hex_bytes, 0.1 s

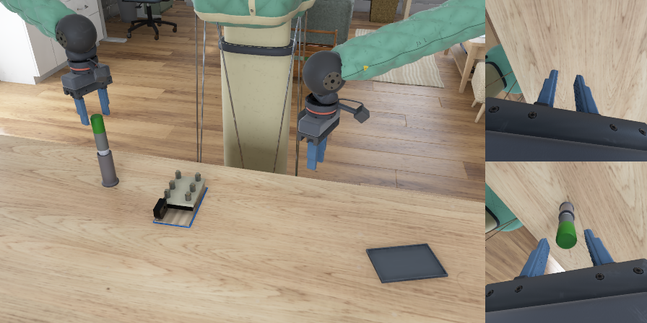R -377 510 981, 2 100 -1, -56 0 -83, 56. L 163 536 809, 0 100 0, -56 0 -83, 26. Base. Camera 721, 0 55 83, 100 0 0

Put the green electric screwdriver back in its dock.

8048047368008008007EB800800800800800800C28800800800
